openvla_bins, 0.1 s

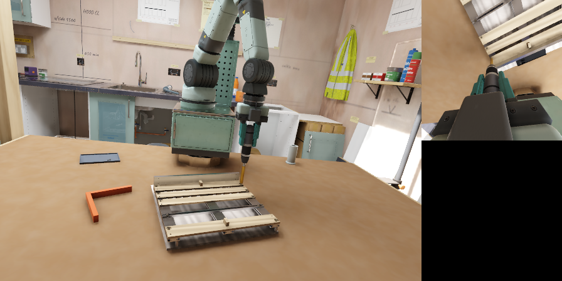R 121 4 805, -11 96 26, -99 -8 -10, 31. Camera 1160, 11 -96 -27

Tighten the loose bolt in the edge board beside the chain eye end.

128 128 127 126 142 132 1
